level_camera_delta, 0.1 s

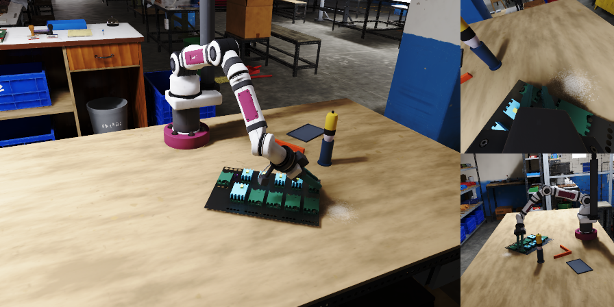R 261 575 915, 69 65 33, 23 24 -94, 17. Camera 621, 1 47 88, 100 -2 0

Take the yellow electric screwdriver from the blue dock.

R492480523500502507533
